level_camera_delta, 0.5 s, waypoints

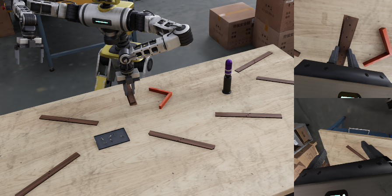R -662 910 1622, -14 94 -31, 79 30 54, 110. L -161 1065 1518, 0 100 0, 97 0 24, 27. Base. Camera 1139, -4 59 81, 100 7 0

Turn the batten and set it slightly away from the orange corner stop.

R500500500 L472519494500542500488 B500500500
